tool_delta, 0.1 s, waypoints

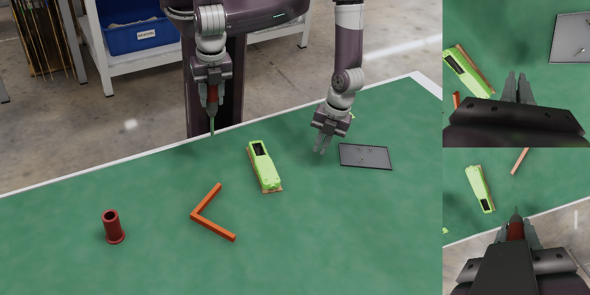R -18 690 892, 1 100 1, -97 1 -24, 32. L 286 850 882, -16 98 -7, 92 13 -36, 9. Base. Camera 1682, 1 69 72, 100 -1 0

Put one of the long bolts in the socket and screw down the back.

R499500498500500499490 L516540498500495517501 B500501500
